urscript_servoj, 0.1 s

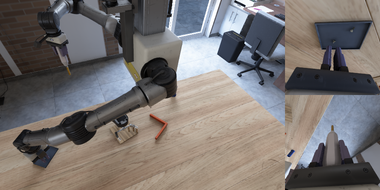R joints 111 57 -93 125 108 -96 25, 402 -239 1170, 0 0 -100, 70 -72 0, 34. L joints 77 5 -118 41 102 -69 162, 643 122 802, -8 11 -99, -81 -59 0, 10. Torso joints 363. Base. Camera 337 664 1701, -29 -61 -73, -91 41 2
servoj([1.9385, 0.9873, -1.6225, 2.1772, 1.8846, -1.6685, 0.4279]) # right
rq_move(163) # right
servoj([1.3468, 0.0944, -2.0662, 0.7115, 1.7790, -1.1984, 2.8314]) # left
rq_move(228) # left
set_torso([0.363])
set_base([0.000, 0.000, 0.0000])

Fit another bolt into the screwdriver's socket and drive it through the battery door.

servoj([1.9397, 0.9864, -1.6216, 2.1746, 1.8880, -1.6709, 0.4266]) # right
rq_move(255) # right
servoj([1.4038, 0.1116, -2.1050, 0.7815, 1.8197, -1.1999, 2.8618]) # left
rq_move(220) # left
